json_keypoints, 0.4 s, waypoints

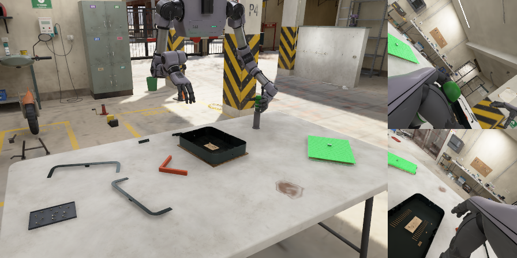R 401 -270 268, 9 2 -100, 98 17 9, 96, tips 15 -12 123, 26 105 124, 5 106 125, -16 106 122, -40 102 103. L 328 202 178, 7 -100 5, -100 -7 -5, 96, tips 15 12 123, 26 -106 124, 5 -107 126, -16 -106 122, -40 -101 104. Base. Camera 1655 -803 641, -85 39 -37, 42 91 -1
{"right": {"points": [390.5, -272.1, 387.3, 343.9, -280.2, 262.8, 457.7, -260.2, 272.8], "thumb": [15.0, -12.0, 123.1], "index": [25.9, 105.4, 124.4], "middle": [5.0, 106.2, 125.3], "ring": [-16.1, 106.2, 121.7], "little": [-39.7, 102.0, 103.2]}, "left": {"points": [320.0, 321.6, 171.2, 270.2, 198.1, 174.9, 385.8, 206.0, 180.4], "thumb": [14.7, 12.4, 122.8], "index": [26.0, -105.8, 124.2], "middle": [5.0, -106.7, 125.5], "ring": [-16.1, -106.3, 121.8], "little": [-39.5, -101.0, 103.7]}, "base": [0.0, 0.0, 0.000]}

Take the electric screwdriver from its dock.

{"right": {"points": [390.6, -272.0, 387.3, 343.9, -279.9, 262.7, 457.7, -259.9, 272.9], "thumb": [15.0, -11.9, 123.1]}, "left": {"points": [322.0, 299.8, 172.4, 272.1, 176.2, 175.6, 387.7, 184.2, 181.3], "thumb": [14.8, 12.5, 122.8], "index": [26.3, -105.3, 123.9], "middle": [5.0, -106.8, 125.5], "ring": [-15.6, -106.5, 121.8], "little": [-39.8, -101.6, 103.4]}}
